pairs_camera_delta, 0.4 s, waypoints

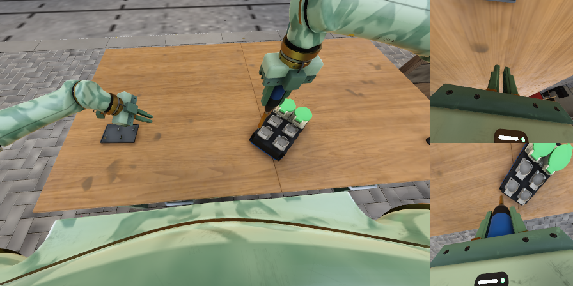R 161 -120 399, 0 43 90, 100 -8 4, 36. L -271 -100 587, 48 18 86, 6 -98 17, 9. Base. Camera 561, 0 -45 -89

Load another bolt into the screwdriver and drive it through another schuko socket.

R: position x=+51 y=+10 z=+0 rotation rx=-0.1 ry=+0.2 rz=+0.0 grip=-10 | L: position x=-32 y=-2 z=+7 rotation rx=-20.1 ry=-15.9 rz=-23.0 grip=+1 | base forward=+0 left=+0 turn_left=+0.0
